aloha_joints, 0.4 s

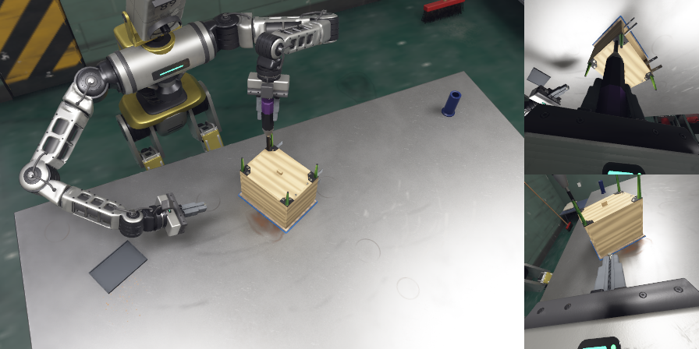R joints 53 56 -68 97 -43 50 -77, 444 -100 908, 4 93 -36, 100 -6 -5, 2. L joints 96 58 -65 127 101 -96 33, 365 173 1069, 25 -19 -95, 62 78 1, 34. Torso joints 374. Base. Camera 1176 -326 2148, -49 29 -82, 52 85 -1
[1.678, 1.008, -1.140, 2.219, 1.760, -1.677, 0.578, 0.31, 0.934, 0.969, -1.189, 1.688, -0.747, 0.865, -1.351, 0.02, 0.374, 0.000, 0.000, 0.000]

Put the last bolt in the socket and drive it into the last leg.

[1.670, 1.008, -1.145, 2.221, 1.756, -1.673, 0.576, 0.21, 0.849, 0.830, -1.092, 1.596, -0.617, 0.891, -1.512, 0.00, 0.374, 0.000, 0.000, 0.000]
